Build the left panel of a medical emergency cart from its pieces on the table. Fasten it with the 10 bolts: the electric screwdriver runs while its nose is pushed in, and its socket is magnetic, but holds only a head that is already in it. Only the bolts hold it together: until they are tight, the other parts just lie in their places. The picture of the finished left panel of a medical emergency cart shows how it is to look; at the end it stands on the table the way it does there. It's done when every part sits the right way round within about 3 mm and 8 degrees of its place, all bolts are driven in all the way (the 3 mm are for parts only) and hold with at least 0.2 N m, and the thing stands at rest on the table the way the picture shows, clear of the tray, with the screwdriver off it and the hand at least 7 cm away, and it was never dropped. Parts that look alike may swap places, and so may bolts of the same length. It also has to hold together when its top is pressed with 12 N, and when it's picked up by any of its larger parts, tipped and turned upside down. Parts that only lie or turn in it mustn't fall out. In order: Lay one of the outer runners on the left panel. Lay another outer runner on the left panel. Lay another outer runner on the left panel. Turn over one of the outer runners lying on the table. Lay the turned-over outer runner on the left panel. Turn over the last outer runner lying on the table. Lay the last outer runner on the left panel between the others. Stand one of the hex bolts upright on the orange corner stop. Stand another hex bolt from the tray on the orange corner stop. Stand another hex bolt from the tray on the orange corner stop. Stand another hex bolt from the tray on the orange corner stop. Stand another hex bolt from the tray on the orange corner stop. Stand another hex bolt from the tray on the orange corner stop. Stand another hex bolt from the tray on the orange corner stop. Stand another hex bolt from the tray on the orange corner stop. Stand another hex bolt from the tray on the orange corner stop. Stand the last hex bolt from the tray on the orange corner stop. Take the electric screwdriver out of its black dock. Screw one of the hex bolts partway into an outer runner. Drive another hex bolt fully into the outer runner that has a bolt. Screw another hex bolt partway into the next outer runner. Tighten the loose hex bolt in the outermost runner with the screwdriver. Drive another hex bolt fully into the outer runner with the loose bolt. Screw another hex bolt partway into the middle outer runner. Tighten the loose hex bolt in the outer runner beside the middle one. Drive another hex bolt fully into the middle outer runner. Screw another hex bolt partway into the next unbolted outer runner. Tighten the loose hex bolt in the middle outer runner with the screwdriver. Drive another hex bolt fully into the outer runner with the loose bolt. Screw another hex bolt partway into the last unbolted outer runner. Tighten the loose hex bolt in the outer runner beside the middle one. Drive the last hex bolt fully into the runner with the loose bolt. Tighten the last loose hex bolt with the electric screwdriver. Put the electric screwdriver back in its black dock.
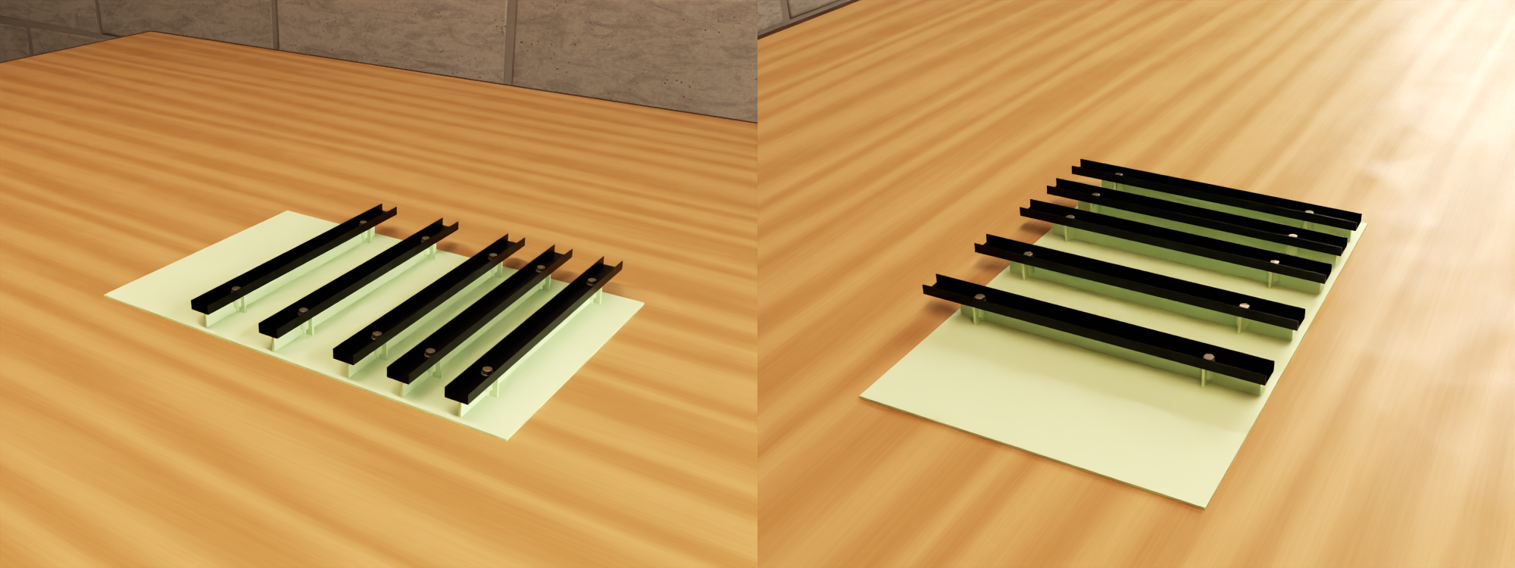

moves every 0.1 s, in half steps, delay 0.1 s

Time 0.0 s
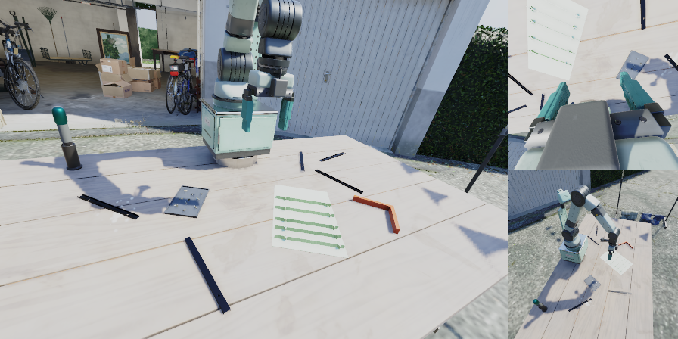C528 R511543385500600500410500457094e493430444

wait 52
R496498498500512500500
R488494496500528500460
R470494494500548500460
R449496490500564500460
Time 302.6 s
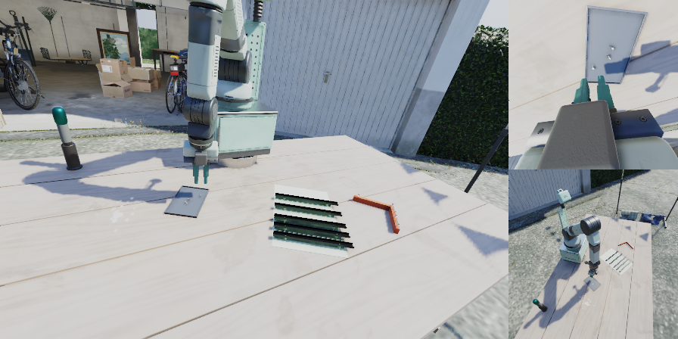C528 R468596401498599511402500483017e474458406

R503506499
hold
hold
hold
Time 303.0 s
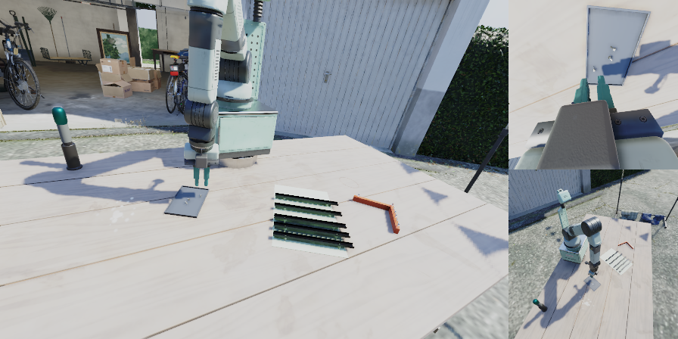C528 R468598401498599511402500482017e474458406

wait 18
R499504506
R498514517
R496522521
R497524514
R498524508500498500500
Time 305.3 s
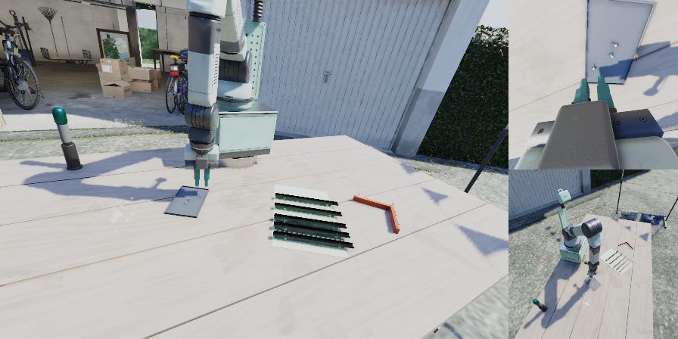C528 R468600404498599511402500482017e473461404

R498520504
R498512499
R498508499
hold
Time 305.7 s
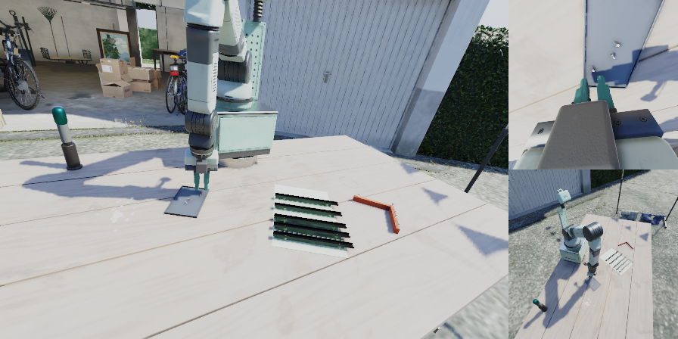C528 R467605405498599511402500481017e472465401

hold
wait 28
R500502500500500500493
R498506499
R495510497
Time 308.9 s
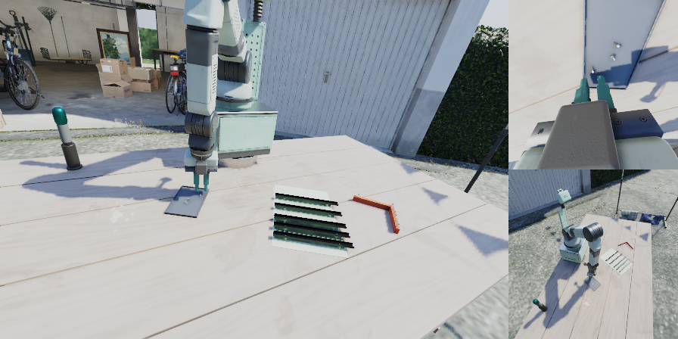C528 R467605405498599511402500481014e472465401

R496510498498500499500
R499508497
R501506498
R501506498
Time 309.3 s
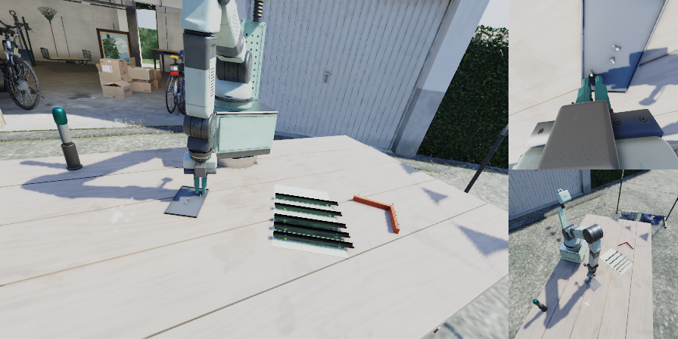C528 R466608405498599510402500481010e471468400

hold
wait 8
R500502500
R499506502
R499508502
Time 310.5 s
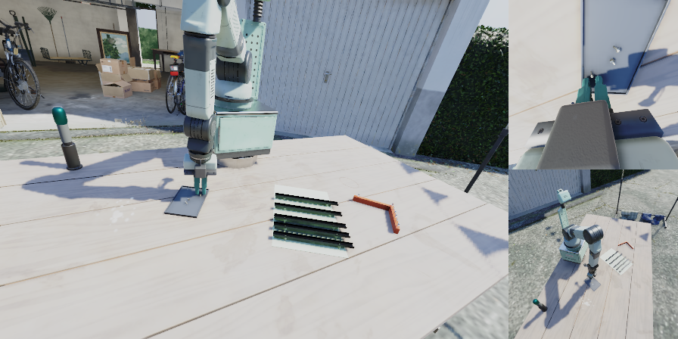C528 R467608405498599510402500481010e471469399

hold
hold
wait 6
R500500500500500500497
R500500500500500500507
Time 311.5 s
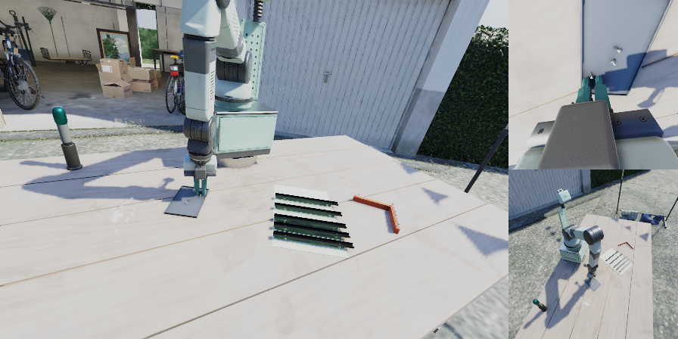C528 R466609405498599510402500481010e471469399

hold
R500500500500500500497
R500500500500500500497
hold
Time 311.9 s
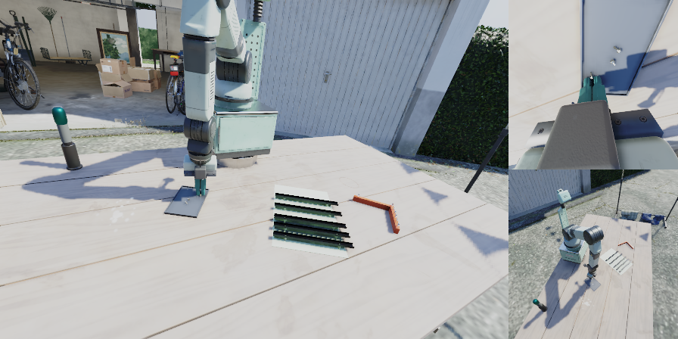C528 R466609405498599510402500481005e471469399

hold
hold
R500500500500500500507
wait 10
R500496500
R501478498500498500500
R501460494503490499500
R505456485508466497500
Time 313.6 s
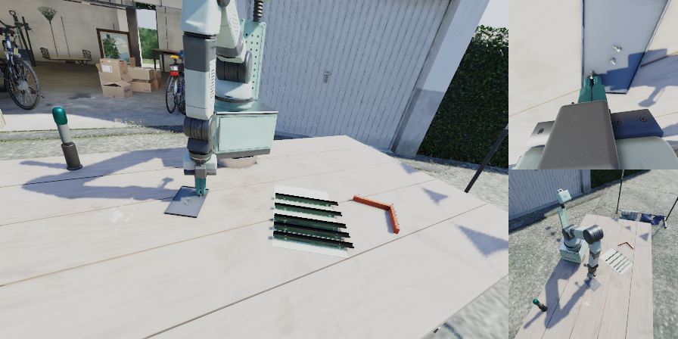C528 R467606404498599510402500480005e472465402

R513462475514442498500
R523468462517430502500
R534472454515426505500
R547476452514430507500
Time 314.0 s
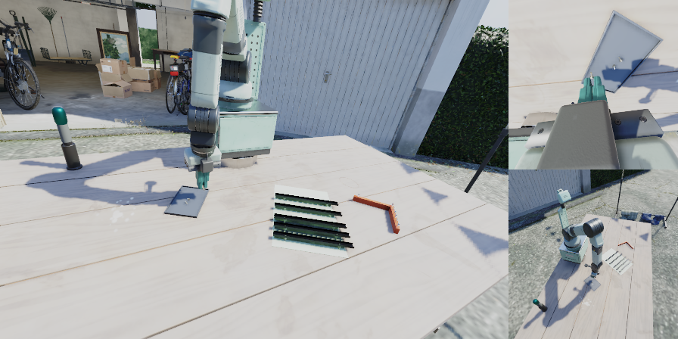C528 R470598398492598518420504440005e482460404

R559480449513432511500
R566484448509438513500
R573486447509440513500
R577490454508442515500
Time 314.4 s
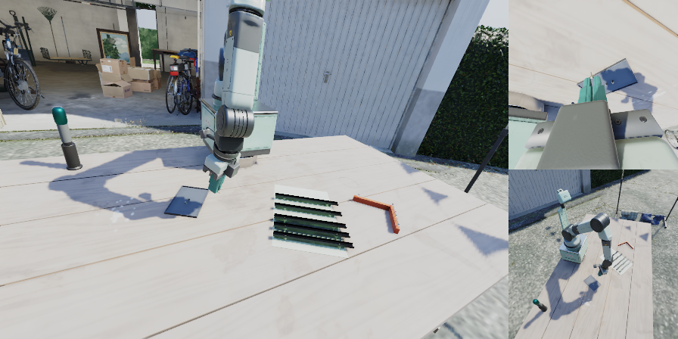C528 R481594388476595519454506412005e495461404

R576494460504444515500
R580494462501448516500
R588494463500450518500
R591492465498452517500
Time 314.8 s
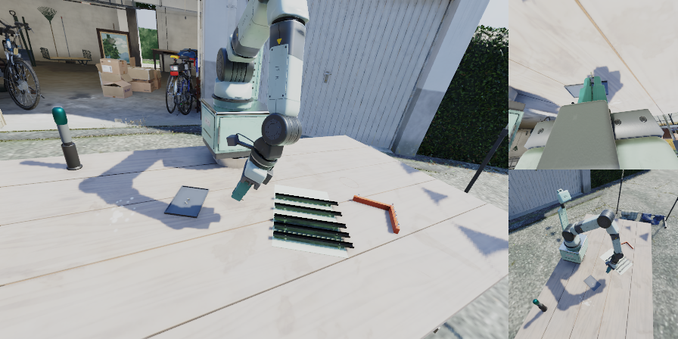C528 R501592377457590507499507400005e518466408

R594492469496454516500
R598494478494456517500
R598498487492456516500
R599498494492458516500
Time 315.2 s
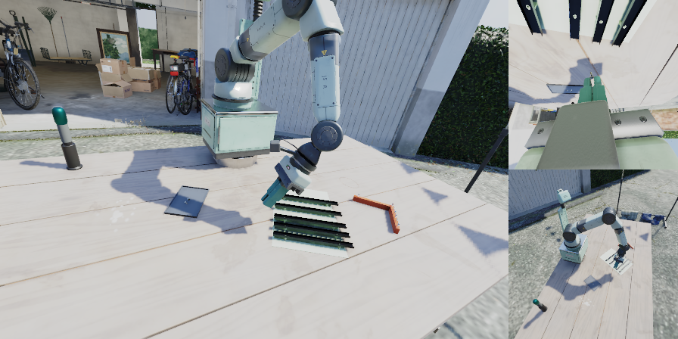C528 R520590372447584490529507404005e531470413

R599498498490460515500
R600496501488460514500
R598496505488462514500
R602498511487462513500
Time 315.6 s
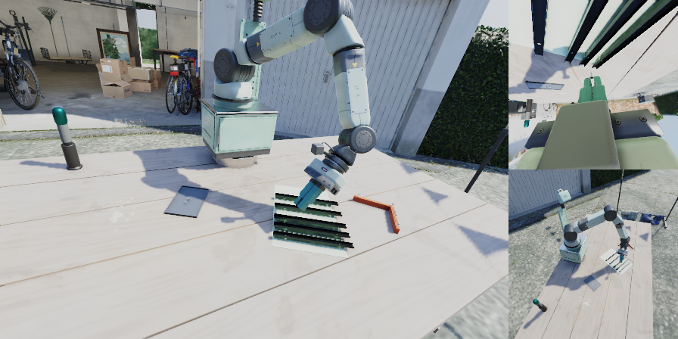C528 R542589371444576467556505418005e546476423

R603498518485462513500
R602500524483462512500
R598502527483464512500
R596502532481466511500
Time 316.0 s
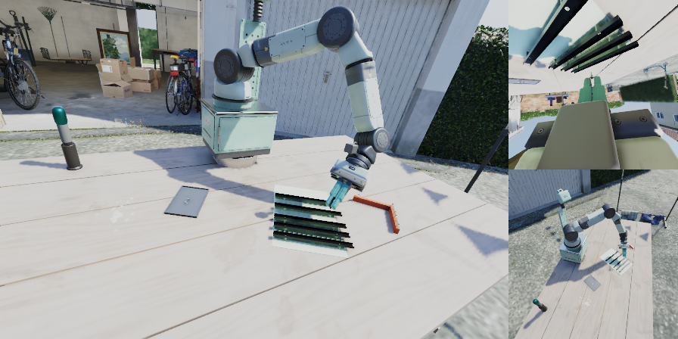C528 R567589375451564441579504439005e561485440

R594500536479466510500
R590500538480466508500
R590500543481466506500
R592504548479466505500
